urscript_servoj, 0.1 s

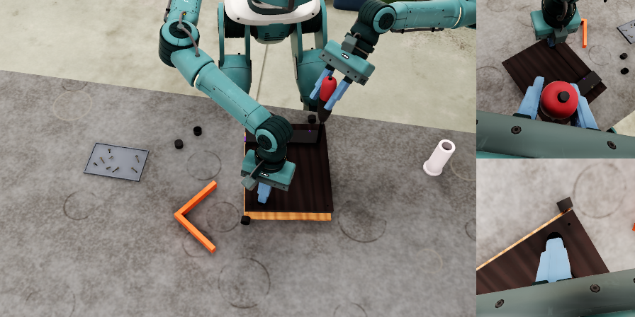R joints 91 15 -101 57 -94 78 70, 621 -122 819, 16 -8 -98, -45 -90 0, 0. L joints 89 40 -75 117 -107 62 25, 477 22 986, 46 -54 -70, -81 -59 -7, 33. Torso joints 290. Base. Camera 1155 -238 1830, -54 6 -84, 10 100 0
servoj([1.5813, 0.2570, -1.7571, 0.9986, -1.6399, 1.3586, 1.2277]) # right
rq_move(255) # right
servoj([1.5487, 0.7063, -1.3163, 2.0491, -1.8607, 1.0820, 0.4288]) # left
rq_move(177) # left
set_torso([0.290])
set_base([0.000, 0.000, 0.0000])

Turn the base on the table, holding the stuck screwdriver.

servoj([1.5605, 0.2172, -1.7569, 0.9472, -1.6355, 1.3464, 1.2115]) # right
servoj([1.5510, 0.7264, -1.3310, 2.0466, -1.8679, 1.0880, 0.4295]) # left
rq_move(233) # left
set_torso([0.294])
